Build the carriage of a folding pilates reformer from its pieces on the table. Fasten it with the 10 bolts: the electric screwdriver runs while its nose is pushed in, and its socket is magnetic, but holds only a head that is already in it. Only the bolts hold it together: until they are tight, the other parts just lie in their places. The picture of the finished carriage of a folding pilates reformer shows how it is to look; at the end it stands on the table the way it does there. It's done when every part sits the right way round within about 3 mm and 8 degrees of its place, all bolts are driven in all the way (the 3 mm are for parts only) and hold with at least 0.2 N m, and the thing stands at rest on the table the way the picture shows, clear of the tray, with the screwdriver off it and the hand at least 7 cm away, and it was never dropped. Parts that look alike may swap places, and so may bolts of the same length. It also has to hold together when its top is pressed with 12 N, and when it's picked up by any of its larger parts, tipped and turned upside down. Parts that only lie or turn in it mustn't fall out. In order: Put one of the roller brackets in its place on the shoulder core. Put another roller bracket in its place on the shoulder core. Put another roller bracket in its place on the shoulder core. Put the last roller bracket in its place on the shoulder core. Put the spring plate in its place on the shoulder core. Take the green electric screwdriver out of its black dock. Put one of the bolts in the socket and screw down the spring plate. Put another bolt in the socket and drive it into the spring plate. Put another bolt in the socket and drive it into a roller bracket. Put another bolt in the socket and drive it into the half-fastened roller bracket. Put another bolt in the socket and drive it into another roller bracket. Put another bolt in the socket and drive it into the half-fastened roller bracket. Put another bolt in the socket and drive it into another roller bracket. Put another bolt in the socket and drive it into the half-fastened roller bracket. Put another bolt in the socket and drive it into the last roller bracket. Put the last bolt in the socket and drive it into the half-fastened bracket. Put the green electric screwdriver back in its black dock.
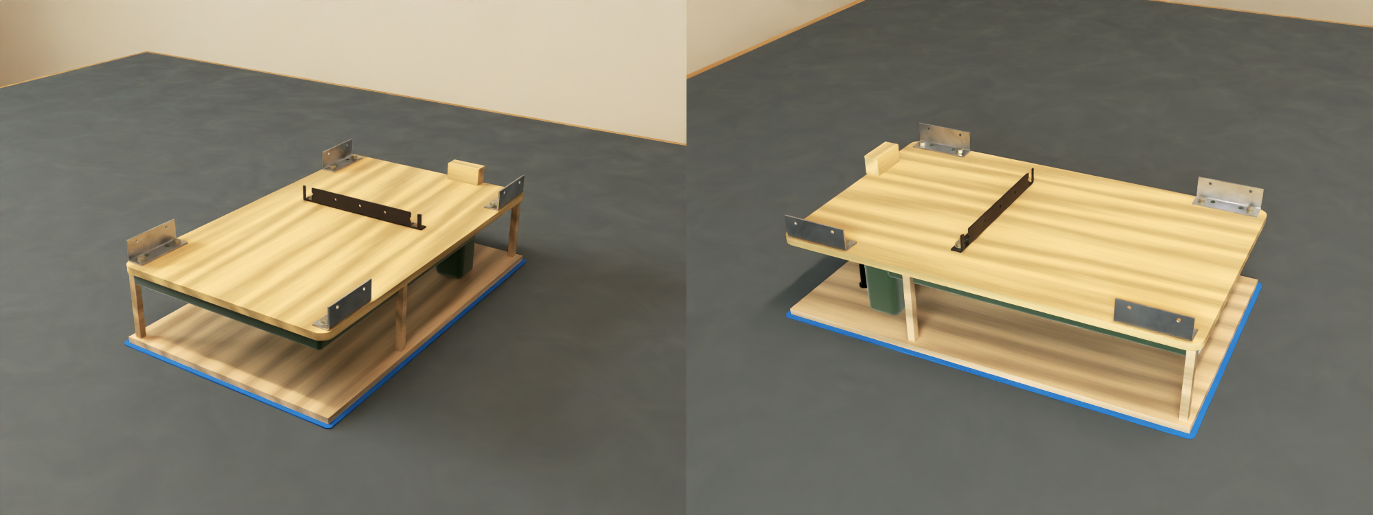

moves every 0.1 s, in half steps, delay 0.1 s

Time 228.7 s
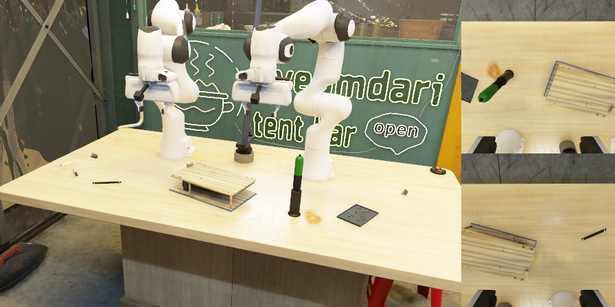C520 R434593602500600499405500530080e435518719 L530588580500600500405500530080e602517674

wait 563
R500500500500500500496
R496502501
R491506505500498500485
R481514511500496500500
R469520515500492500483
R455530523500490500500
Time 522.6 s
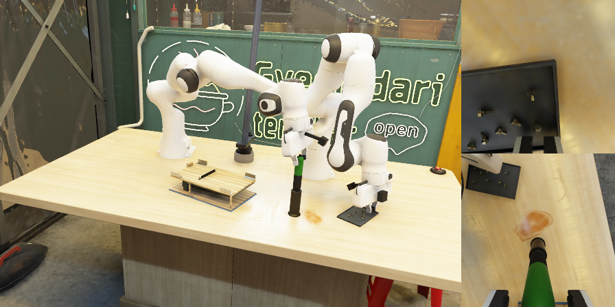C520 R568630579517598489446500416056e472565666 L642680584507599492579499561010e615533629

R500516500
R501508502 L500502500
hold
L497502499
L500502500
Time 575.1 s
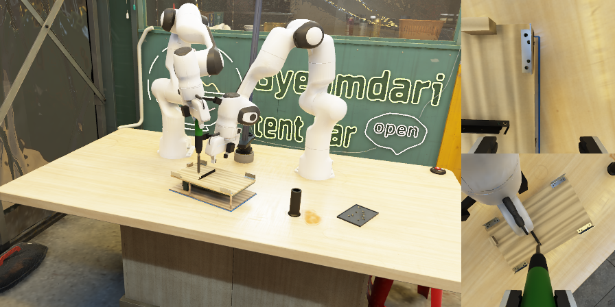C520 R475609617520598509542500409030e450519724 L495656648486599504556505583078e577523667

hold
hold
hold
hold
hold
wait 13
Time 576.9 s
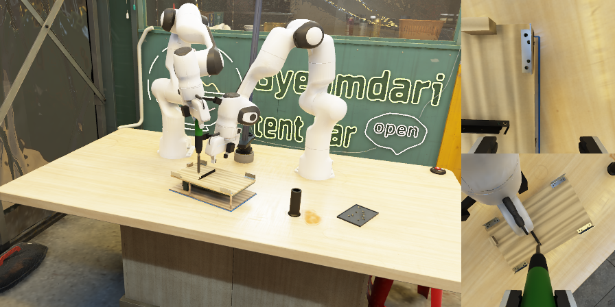C520 R475609617520598509542500409030e450519724 L495656648486599504556505583078e577523667

hold
hold
hold
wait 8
L500504500
L498510501
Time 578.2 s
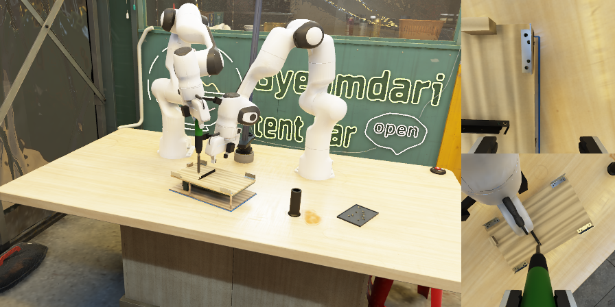C520 R475609617520598509542500409030e450519724 L495656648486599504556505583078e577523667

L498518501
L496524501
L496526501
L498524501
L498518501500500500500
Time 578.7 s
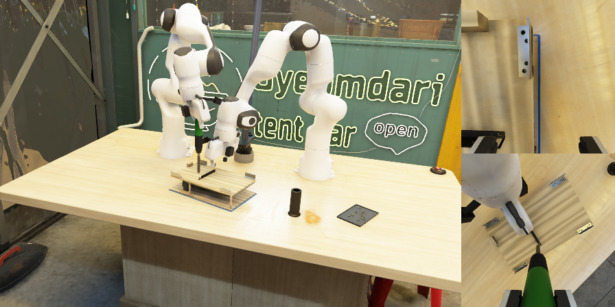C520 R475609617520598509542500409030e451519724 L494661648486599504556505583078e572525664

L498512501
L498506501
L500504500
L500502500
L500502500
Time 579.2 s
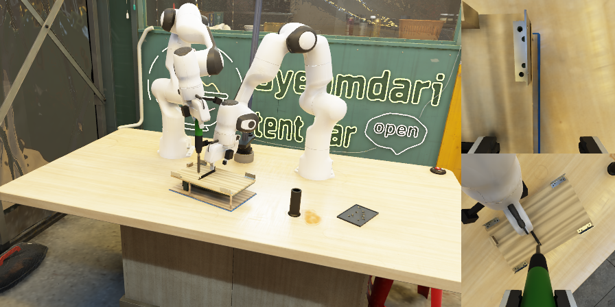C520 R475609617520598509542500409030e450519724 L494664648486599504556505583078e569527663

L499502498
L500504500
L500504500
L500504500
L500506500
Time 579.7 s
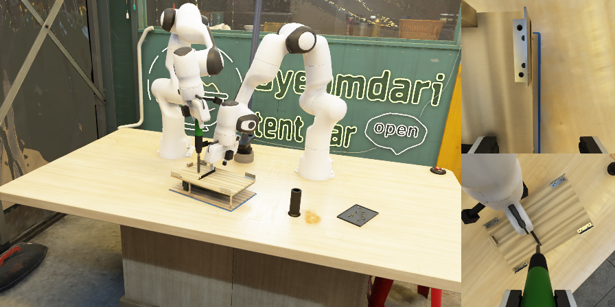C520 R475609617520598509542500409030e450519724 L494665648486599504556505583078e569527663

hold
L500506500
hold
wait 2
L500506500
hold
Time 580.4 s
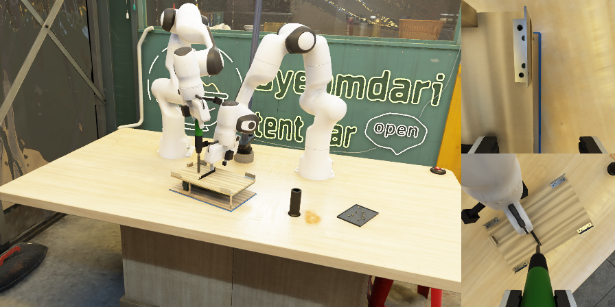C520 R475609617520598509542500409030e450519724 L494665648486599503556506583078e569527663

hold
hold
hold
hold
hold
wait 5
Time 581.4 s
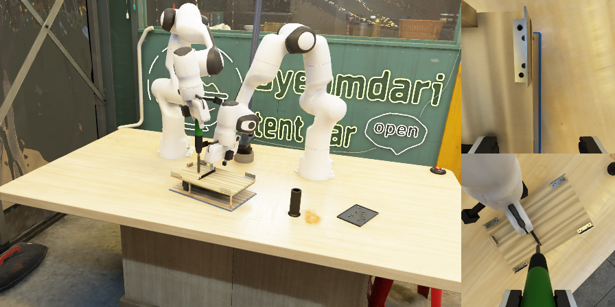C520 R475609617520598509542500409030e450519724 L494665648485599503556506583078e569527663

hold
hold
hold
hold
hold
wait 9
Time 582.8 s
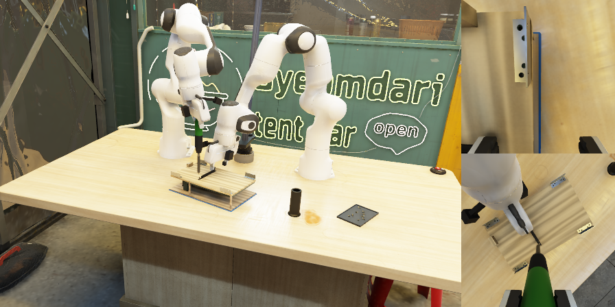C520 R475609617520598509542500409030e450519724 L494665648485599503556506583078e569527663

hold
hold
hold
hold
hold
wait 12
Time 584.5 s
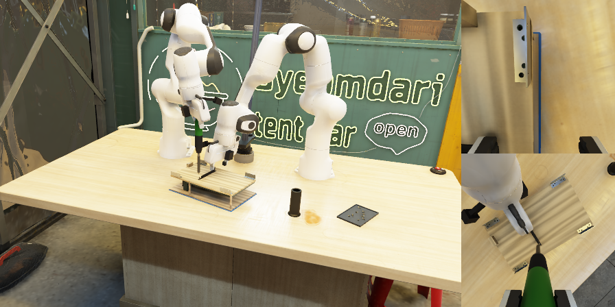C520 R475609617520598509542500409030e450519724 L494665648485599503556506583078e569527663

hold
hold
hold
hold
hold
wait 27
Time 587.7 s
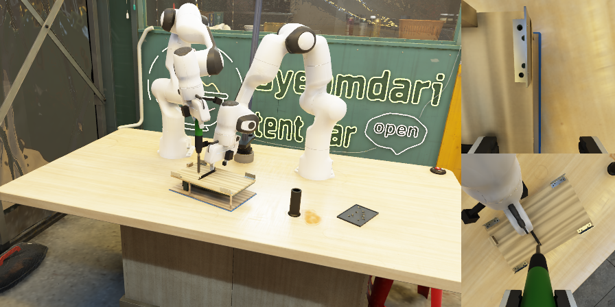C520 R475609617520598509542500409030e450519724 L494665648485599503556506583078e569527663

hold
hold
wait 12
R501502497
R501508497
R501514497
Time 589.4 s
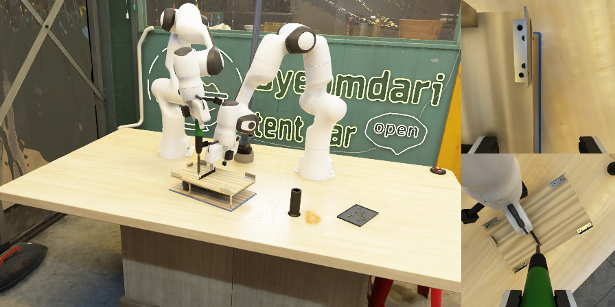C520 R475610616520598509542500409030e450519724 L494665648485599503556506583078e569527663

R502516499
R500514500
R499508498
R500504500
R502502499
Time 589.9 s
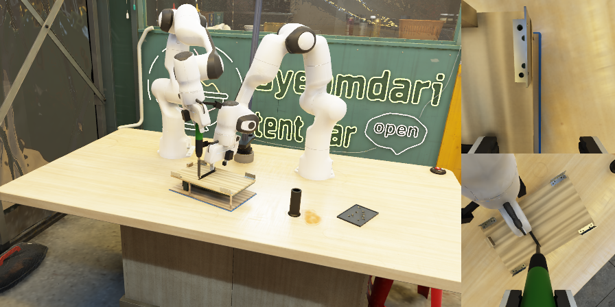C520 R475614616520598509542500409030e449518721 L494665648485599503556506583078e569527663

R502502499
hold
R500502500
R500504500
R500504500
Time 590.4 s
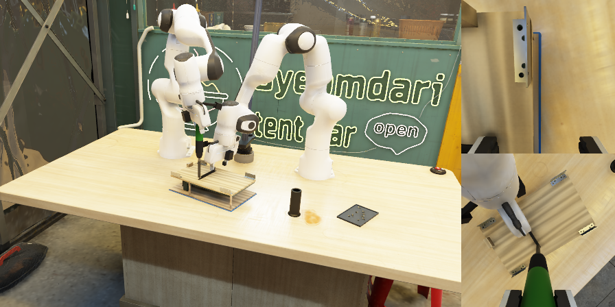C520 R476615616520598509542500409030e448518721 L494665648485599503556506583078e569527663

hold
R499500498
hold
hold
hold
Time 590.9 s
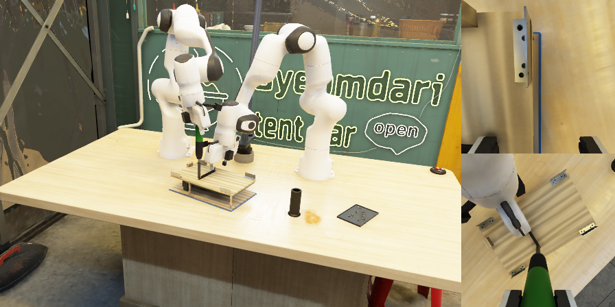C520 R476615616520598509542500409030e448519720 L494665648485599503556506583078e569527663

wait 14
R501498502
R499500504
R498502505
hold
R500500500
R501500497
